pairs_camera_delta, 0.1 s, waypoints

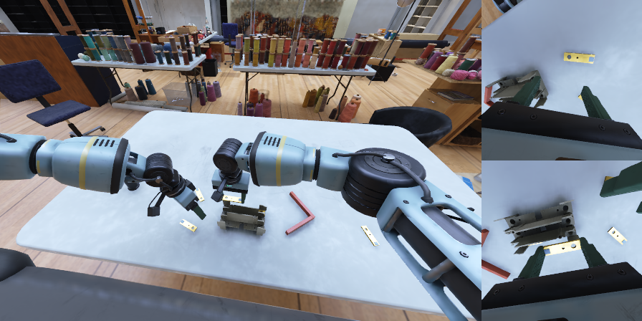R -30 134 571, -1 71 71, -99 -12 11, 67. L -163 171 564, 26 71 66, -75 -28 60, 80. Base. Head 7 45. Camera 600, 0 -71 -70

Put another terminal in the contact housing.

R: position x=+0 y=+1 z=+0 rotation rx=-0.1 ry=-0.1 rz=+0.1 grip=-10 | L: position x=-19 y=+28 z=+12 rotation rx=-0.3 ry=-13.5 rz=+2.4 grip=+1 | base forward=+0 left=-1 turn_left=+0.0
